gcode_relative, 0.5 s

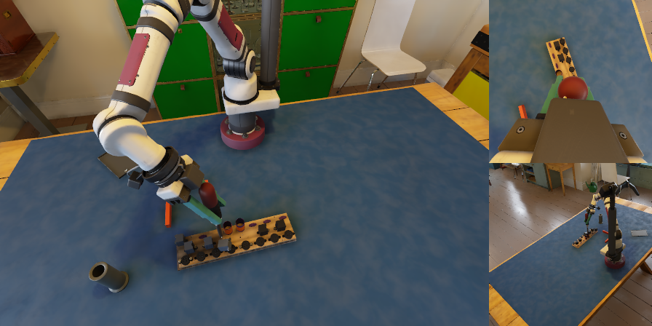R 413 -122 181, 17 47 -87, 94 -34 -1, 30. Camera 654 -95 614, -63 9 -77, 18 98 -3

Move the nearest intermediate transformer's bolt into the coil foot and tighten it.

G91 G1 X0.0 Y0.0 Z0.0 A0.0 B0.0 C0.0 S0.1
